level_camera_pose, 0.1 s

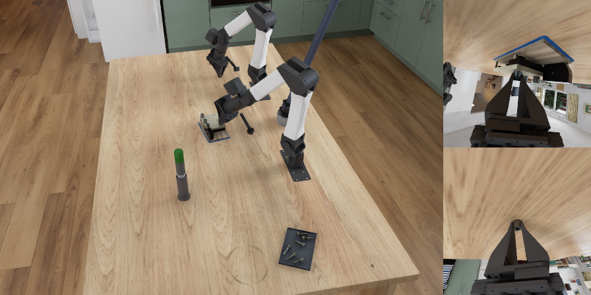R -45 1049 2038, -29 93 22, -62 0 -79, 14. L -35 1014 1531, -59 62 51, -66 0 -75, 14. Camera 1064, -2 60 80, 100 4 0
R489762760471593522438500421014 L491753633441562551434500425014

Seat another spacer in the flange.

R489762760471593522438500421010 L491753633441562551434500425009
